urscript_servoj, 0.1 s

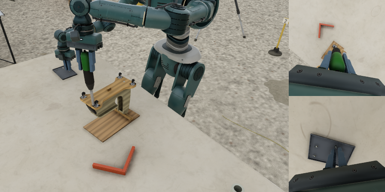R joints 22 36 -15 76 39 -93 -29, 461 -404 31, -1 0 -100, -53 85 0, 9. L joints 99 27 -87 67 -94 98 -107, 593 195 357, 11 9 -99, 56 -83 -2, 34. Torso joints 453. Base. Camera 899 927 800, -49 -64 -60, -79 61 0
servoj([0.3871, 0.6349, -0.2592, 1.3329, 0.6789, -1.6248, -0.4988]) # right
rq_move(234) # right
servoj([1.7217, 0.4693, -1.5143, 1.1648, -1.6394, 1.7123, -1.8695]) # left
rq_move(177) # left
set_torso([0.453])
set_base([0.000, 0.000, 0.0000])

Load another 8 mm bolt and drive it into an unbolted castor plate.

servoj([0.3903, 0.6333, -0.2613, 1.3287, 0.6773, -1.6247, -0.4995]) # right
rq_move(233) # right
servoj([1.7082, 0.4706, -1.5173, 1.1613, -1.6404, 1.6999, -1.8731]) # left
rq_move(255) # left
